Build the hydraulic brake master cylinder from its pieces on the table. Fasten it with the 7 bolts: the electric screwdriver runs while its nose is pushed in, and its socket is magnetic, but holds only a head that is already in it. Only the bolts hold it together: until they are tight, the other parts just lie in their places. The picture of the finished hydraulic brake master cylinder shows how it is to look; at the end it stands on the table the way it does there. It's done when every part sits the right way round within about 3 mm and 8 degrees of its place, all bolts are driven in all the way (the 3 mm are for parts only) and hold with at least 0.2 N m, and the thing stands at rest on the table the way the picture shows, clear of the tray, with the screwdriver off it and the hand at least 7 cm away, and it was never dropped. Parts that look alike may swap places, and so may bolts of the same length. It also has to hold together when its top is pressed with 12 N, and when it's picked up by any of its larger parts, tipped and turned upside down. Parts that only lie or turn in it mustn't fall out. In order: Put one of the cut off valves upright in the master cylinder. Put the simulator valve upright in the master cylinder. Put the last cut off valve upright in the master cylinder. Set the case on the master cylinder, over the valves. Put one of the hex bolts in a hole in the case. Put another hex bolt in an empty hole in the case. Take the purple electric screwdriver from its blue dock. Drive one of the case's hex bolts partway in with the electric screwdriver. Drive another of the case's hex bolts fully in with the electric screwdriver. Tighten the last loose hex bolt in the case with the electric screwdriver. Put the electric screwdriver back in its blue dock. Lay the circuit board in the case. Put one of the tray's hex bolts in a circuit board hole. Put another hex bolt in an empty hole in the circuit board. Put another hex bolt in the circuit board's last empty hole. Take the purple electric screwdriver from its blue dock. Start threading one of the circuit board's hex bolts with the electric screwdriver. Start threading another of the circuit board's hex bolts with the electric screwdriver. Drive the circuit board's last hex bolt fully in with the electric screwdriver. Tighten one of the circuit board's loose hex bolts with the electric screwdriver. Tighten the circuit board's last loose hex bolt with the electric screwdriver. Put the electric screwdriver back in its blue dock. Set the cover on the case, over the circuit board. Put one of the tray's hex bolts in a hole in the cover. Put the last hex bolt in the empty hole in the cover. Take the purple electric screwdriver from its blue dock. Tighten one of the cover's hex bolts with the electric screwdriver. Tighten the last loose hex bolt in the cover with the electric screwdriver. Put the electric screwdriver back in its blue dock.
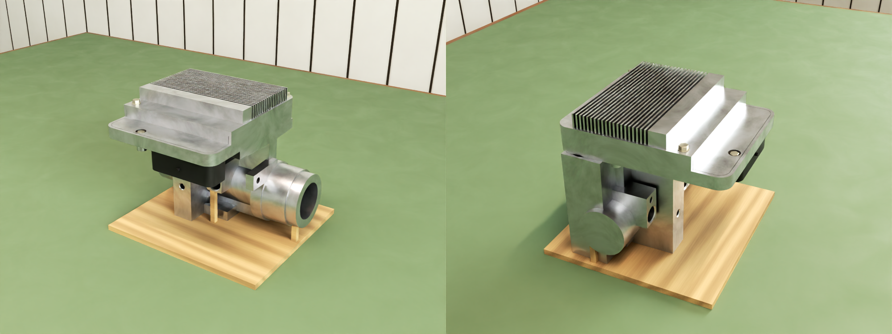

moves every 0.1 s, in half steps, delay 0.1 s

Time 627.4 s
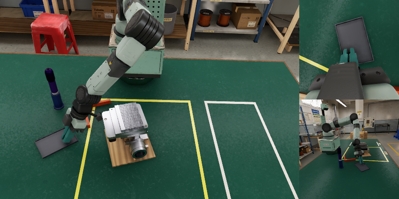C544 R425715407454584471447500585009e502603435

R502450501
R503432503
R506412502501500498500
R510404502501502494500
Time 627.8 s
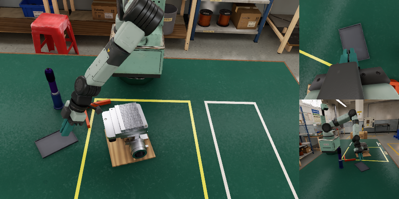C544 R426703407454584471447500585009e501592438

R517400505499506487500
R525406508498508480500
R528416510498510473500
R531420509497512471500
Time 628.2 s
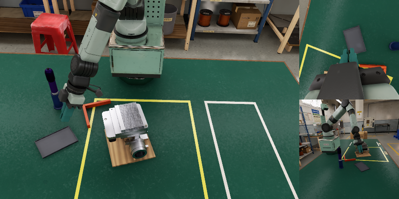C544 R430683409463589472451507587009e487565452

R535424510497512466500e380430610
R541434511499514462500
R543436512500516459500e423468585
R548442514502518453500e444480570
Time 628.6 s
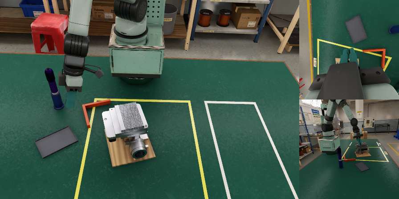C544 R437667411483595473463519591009e463549474

R558444516504520445500
R566452519505522441500
R568460520508524440500
R566470519510522441500
